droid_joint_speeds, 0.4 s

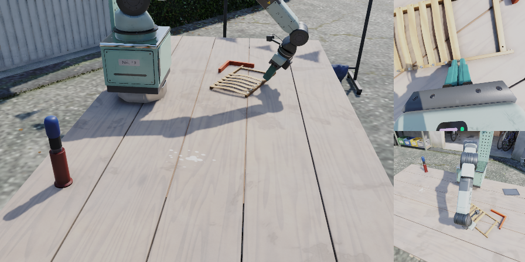R joints -15 75 -3 61 22 70 25, 499 159 35, -45 20 -87, 41 91 0, 6. Camera 402 -1425 634, -11 87 -48, 99 13 0

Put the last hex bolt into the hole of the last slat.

[0.00, 0.02, 0.00, -0.01, 0.00, -0.01, 0.00, 0.96]
